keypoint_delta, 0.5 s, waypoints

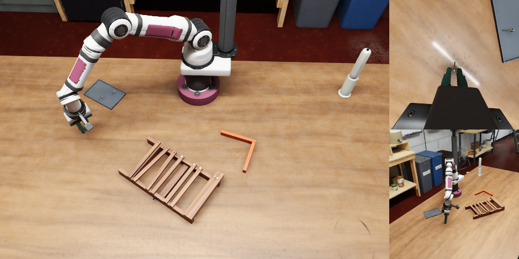R -438 1070 711, -9 99 14, 83 0 56, 13. Camera 1084, -2 84 55, 100 3 0

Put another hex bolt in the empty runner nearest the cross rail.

R532528451433443598433443599
